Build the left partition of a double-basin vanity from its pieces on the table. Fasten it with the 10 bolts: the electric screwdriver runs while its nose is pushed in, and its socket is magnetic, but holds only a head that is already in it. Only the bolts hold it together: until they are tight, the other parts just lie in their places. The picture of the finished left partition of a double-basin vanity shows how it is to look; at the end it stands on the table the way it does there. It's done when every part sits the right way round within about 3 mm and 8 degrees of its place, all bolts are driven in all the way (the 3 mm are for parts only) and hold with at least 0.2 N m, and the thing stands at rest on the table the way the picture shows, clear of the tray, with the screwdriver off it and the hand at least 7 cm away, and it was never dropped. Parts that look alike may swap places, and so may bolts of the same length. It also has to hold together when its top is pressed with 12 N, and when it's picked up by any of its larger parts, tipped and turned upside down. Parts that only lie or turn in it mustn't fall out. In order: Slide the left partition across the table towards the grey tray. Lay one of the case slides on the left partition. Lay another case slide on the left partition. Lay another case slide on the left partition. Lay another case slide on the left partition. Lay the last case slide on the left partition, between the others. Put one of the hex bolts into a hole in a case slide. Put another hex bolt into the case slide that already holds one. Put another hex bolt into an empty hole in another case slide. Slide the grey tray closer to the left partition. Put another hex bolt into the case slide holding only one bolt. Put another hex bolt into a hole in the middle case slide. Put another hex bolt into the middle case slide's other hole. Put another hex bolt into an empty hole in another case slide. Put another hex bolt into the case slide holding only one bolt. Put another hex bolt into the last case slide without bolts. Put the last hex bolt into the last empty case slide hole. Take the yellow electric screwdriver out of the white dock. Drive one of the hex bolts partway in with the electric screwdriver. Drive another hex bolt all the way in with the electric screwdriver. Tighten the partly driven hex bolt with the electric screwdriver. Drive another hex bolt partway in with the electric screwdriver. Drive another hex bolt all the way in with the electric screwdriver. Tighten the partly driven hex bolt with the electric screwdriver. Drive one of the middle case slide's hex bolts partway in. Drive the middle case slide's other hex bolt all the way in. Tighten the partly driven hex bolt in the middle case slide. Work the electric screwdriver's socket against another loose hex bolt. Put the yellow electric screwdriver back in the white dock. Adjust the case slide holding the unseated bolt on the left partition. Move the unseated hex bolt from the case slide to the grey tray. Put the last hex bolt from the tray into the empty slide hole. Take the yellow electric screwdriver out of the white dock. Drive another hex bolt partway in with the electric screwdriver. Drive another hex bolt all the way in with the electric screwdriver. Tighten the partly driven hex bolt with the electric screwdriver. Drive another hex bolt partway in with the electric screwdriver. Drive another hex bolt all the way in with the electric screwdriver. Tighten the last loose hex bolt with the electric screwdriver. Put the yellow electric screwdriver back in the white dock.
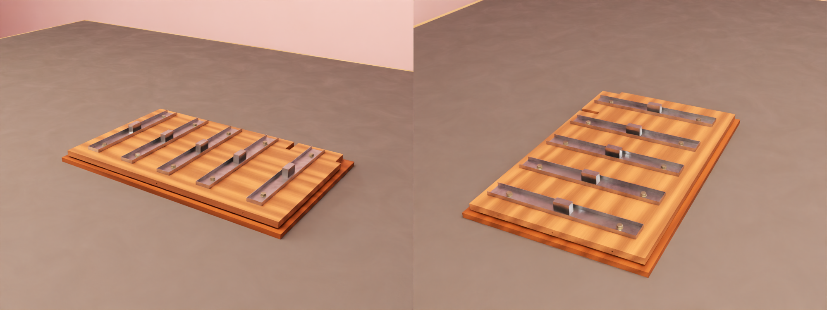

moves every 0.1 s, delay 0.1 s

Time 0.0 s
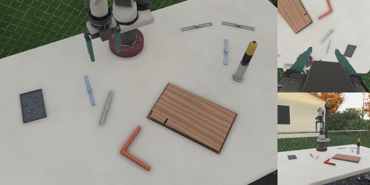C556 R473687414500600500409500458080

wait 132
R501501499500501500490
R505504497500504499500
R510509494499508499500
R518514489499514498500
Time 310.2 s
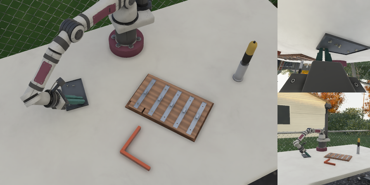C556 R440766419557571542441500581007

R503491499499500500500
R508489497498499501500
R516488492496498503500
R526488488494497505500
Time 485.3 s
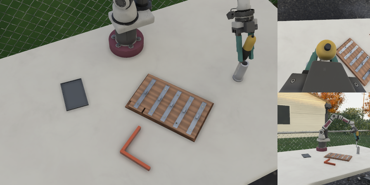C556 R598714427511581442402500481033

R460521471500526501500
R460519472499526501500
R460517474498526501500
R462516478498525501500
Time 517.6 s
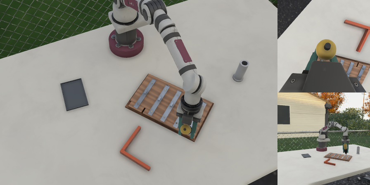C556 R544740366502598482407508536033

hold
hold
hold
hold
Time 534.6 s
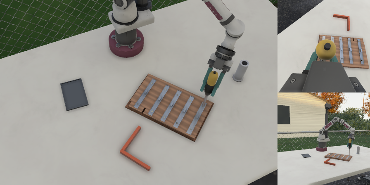C556 R566733407469579446413500550033

R500504500
hold
hold
hold
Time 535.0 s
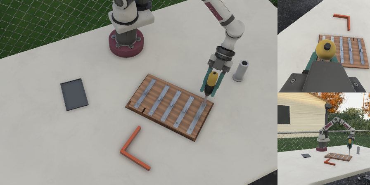C556 R566734407469578446413500550033

hold
R500503501
R500504500
R500505500
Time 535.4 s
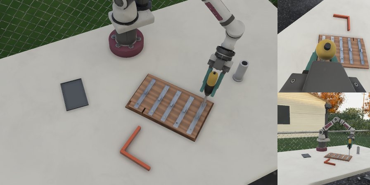C556 R566734407469578446413500550033

hold
R500503500
R500503500
hold
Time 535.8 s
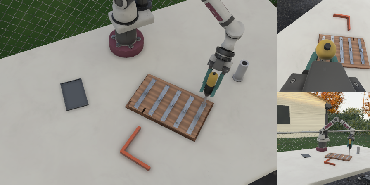C556 R566735407469578446413500550033

R500504500
hold
hold
R500503500
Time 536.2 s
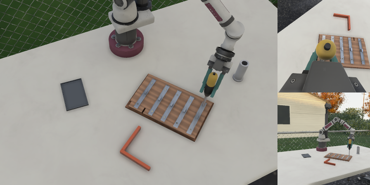C556 R566735407469578446413500550033

hold
hold
R500503500
hold
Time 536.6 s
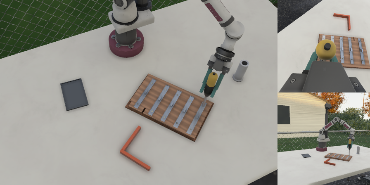C556 R566735407469578446413500550033

hold
hold
hold
hold
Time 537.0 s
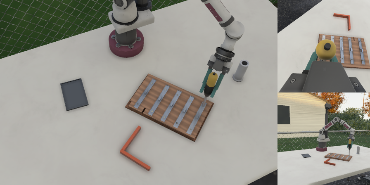C556 R566735407469578446413500550033

hold
hold
hold
hold
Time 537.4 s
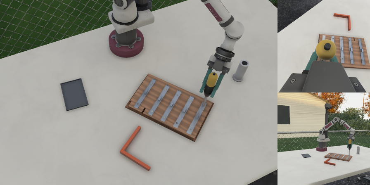C556 R566735407470578446413500549033

hold
R500503500500500500500
hold
hold
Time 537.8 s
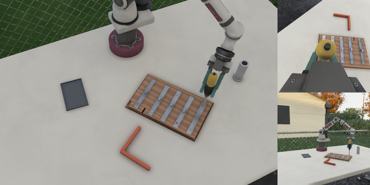C556 R566735407469578446413500549033

hold
hold
hold
hold
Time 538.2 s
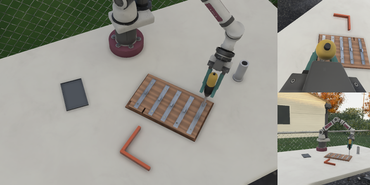C556 R566735407469578446413500549033

hold
hold
hold
hold
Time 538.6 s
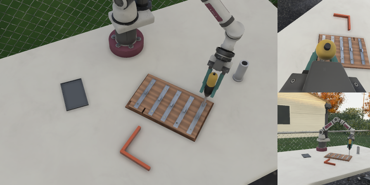C556 R566735407469578446413500549033

hold
R500501500500499500500
R500498500500497500500
R500497500500497499500
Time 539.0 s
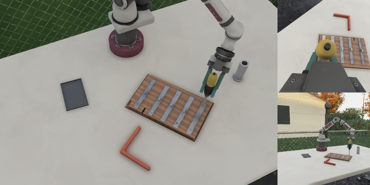C556 R566735407469578446413500549033

R500497500500498500500
R501497500500499500500
R501496500
hold
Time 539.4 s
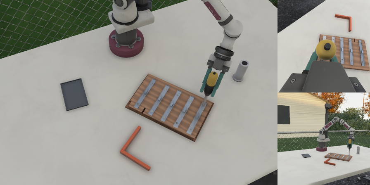C556 R566734407471578445411500546033

R500497500
R500497500
R500496500
R500494500
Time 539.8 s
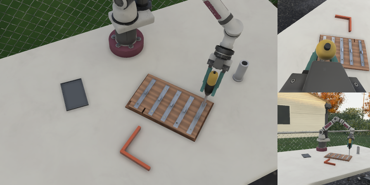C556 R566733407472578445411500546033

R500491500
R498491501
R495493503
R490495506500501500500
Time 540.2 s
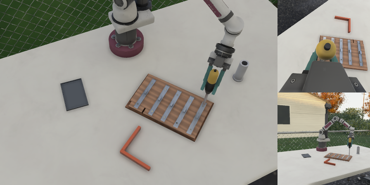C556 R566730407472578445411500546033

R484496509
R480497511500502501500
R478500511500503501500
R480502510
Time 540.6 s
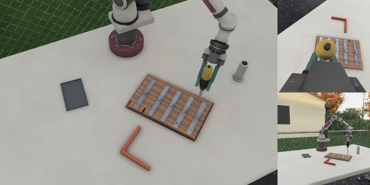C556 R559729411471578445412500547033

R485502508501502500500
R491502505
hold
hold
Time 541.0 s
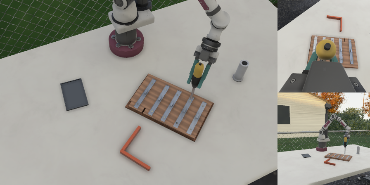C556 R553730414470578446413500549033

hold
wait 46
R500501500
R500504499
R500505499
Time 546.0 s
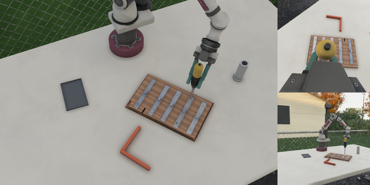C556 R553731414469578446413500549033

R501505500
R501503501
R500502500
hold
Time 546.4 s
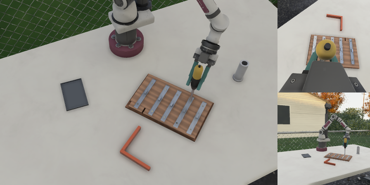C556 R553733414469578446413500549033

R500501499
hold
hold
R499499500
hold
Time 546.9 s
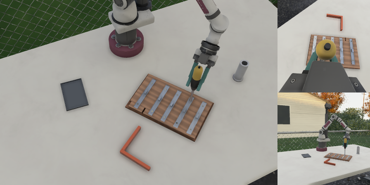C556 R553733413469578446413500549033

R498500497502500499500
R497500494506500497500
R496501493508500495500
R496501492507500495500
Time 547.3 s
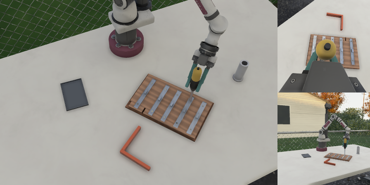C556 R552734412471581450413500549033

R496502492507500495500
R496502492508500496500
R495503492508500496500
R496503492508500495500
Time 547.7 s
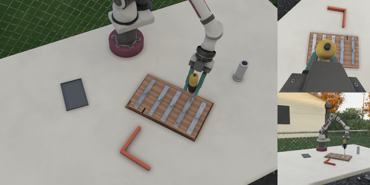C556 R550735408477589460413500549033

R496503493507500495500
R496503493507500495500
R496504493508500496500
R496504493508500496500
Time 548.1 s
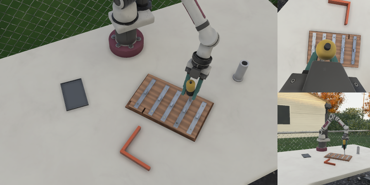C556 R548737405484595472413500550033

R496505494507500496500
R497504495506500496500
R498503496505500497500
R498502497504500497500
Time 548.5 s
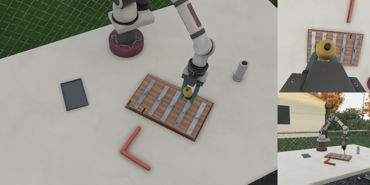C556 R547739403489598482413500549033

R499501498
hold
hold
hold
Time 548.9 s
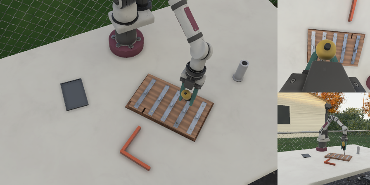C556 R546740402492599486413500549033

hold
hold
hold
hold
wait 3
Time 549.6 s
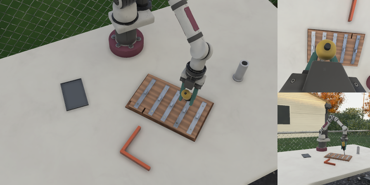C556 R546740402492599485413500549033

hold
hold
hold
hold
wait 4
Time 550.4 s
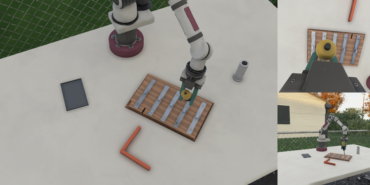C556 R546740402492599485413500549033

hold
hold
hold
hold
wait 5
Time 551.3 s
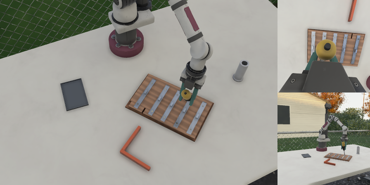C556 R546740402492599485413500549033

hold
hold
hold
hold
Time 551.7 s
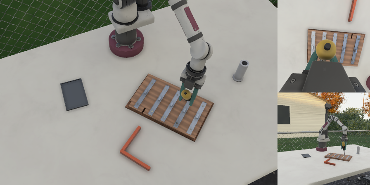C556 R546740402492599485413500549033

hold
hold
hold
hold
